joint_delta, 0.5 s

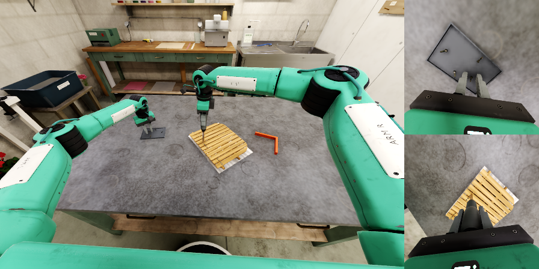R joints 103 9 -103 73 -75 83 -24, 657 24 197, 0 0 -100, 100 -7 0, 34. L joints 77 34 -85 50 -97 81 -124, 764 380 16, 0 0 -100, -64 77 0, 21. Torso joints 565. Base. Camera 140 6 600, 72 4 -69, 5 -100 0

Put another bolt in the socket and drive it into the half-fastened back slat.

R501500500500500500500490 L512499497495491501497489
